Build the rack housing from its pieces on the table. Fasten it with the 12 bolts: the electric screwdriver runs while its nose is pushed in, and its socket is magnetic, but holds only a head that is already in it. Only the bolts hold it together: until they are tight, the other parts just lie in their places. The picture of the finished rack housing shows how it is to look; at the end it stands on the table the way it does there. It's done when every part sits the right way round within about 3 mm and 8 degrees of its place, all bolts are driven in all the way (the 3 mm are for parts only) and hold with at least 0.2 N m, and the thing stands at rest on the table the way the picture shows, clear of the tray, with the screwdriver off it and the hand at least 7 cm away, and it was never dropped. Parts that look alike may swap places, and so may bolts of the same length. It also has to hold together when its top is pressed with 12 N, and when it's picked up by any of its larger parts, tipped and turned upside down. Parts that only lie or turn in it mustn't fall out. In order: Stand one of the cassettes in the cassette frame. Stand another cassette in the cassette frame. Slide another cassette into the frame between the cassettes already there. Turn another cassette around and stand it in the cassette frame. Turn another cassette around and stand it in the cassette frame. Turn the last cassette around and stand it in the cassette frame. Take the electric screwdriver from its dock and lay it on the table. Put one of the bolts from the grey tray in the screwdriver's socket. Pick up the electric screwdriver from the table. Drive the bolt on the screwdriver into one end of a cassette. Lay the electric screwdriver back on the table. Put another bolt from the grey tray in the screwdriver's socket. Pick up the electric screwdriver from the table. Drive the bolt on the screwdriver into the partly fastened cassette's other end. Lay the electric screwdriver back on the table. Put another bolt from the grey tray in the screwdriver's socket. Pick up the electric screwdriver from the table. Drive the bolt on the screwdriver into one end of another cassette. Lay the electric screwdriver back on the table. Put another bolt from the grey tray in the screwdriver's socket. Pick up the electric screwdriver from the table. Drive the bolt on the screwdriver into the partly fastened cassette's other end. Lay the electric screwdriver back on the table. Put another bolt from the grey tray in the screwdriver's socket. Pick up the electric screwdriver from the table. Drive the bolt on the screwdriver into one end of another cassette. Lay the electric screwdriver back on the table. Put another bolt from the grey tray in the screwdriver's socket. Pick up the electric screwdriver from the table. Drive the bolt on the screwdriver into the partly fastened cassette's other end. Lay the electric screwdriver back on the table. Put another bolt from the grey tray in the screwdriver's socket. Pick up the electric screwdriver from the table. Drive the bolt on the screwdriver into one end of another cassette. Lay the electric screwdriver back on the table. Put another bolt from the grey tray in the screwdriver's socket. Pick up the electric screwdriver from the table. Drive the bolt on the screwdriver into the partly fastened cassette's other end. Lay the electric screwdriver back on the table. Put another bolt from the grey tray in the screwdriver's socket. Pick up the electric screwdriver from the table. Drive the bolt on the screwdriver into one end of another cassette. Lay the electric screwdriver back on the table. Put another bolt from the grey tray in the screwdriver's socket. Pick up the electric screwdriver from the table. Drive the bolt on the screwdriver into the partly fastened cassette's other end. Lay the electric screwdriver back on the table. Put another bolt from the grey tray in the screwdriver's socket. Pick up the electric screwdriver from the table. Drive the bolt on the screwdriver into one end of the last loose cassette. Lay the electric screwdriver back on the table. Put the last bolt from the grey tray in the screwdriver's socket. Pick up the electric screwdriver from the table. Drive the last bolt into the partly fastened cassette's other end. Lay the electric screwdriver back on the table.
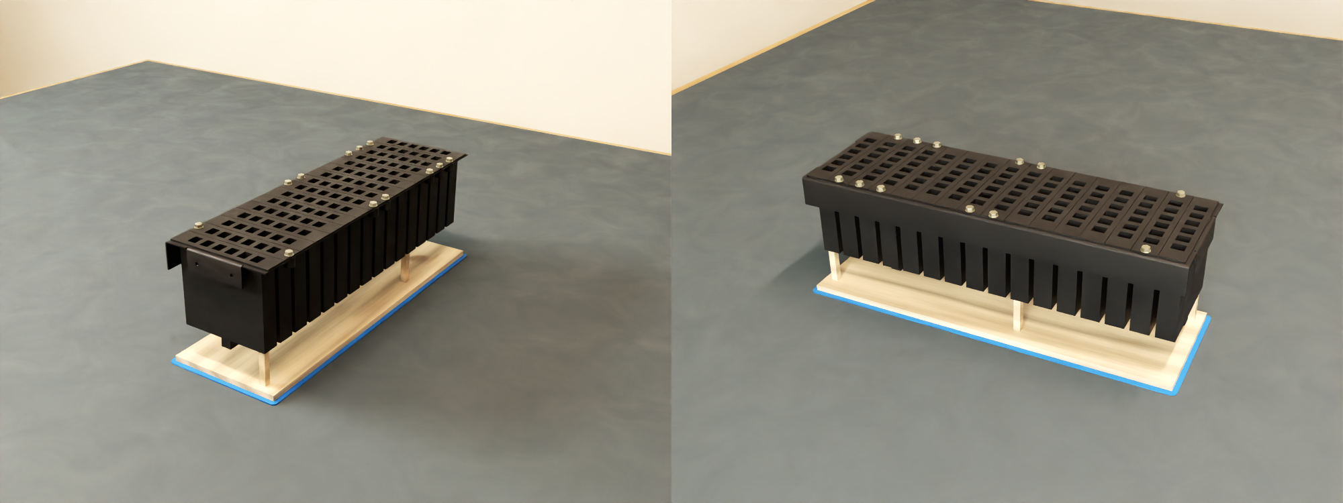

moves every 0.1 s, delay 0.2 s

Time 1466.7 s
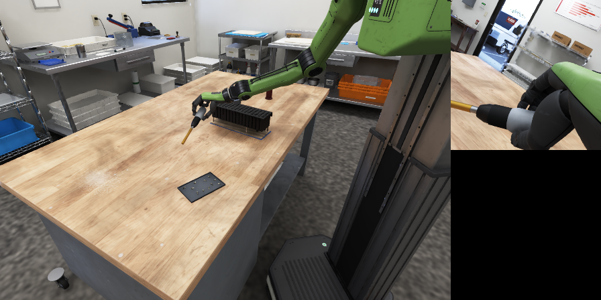C533 R469616502447585495416449518028t515523625i524566626m507565626r490543555e583558498

R487522457483512491500m499492496
R487527460484511491500
R490528464486509491500
R493524470489507492500m500492497
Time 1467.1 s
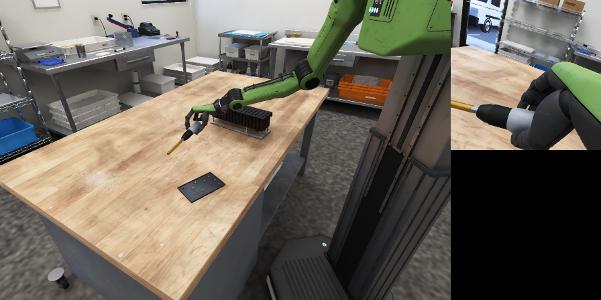C533 R464625483456588481417468545028t515523625i524566626m506565625r490543555e576566483

R496521478493504494500
R498518485495502496500
R500516492497501498500
R500514497
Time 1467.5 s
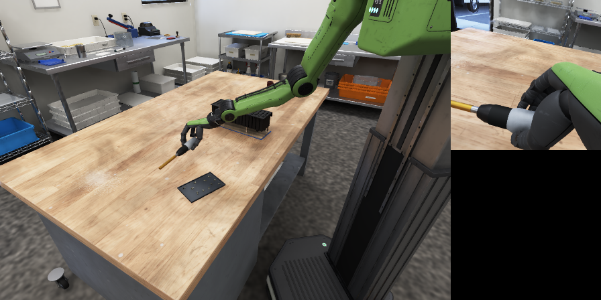C533 R461635471463588472419484556028t515523625i524566626m506565625r490543555e567568471

R500513500
R500512500
R501511500
R501510499
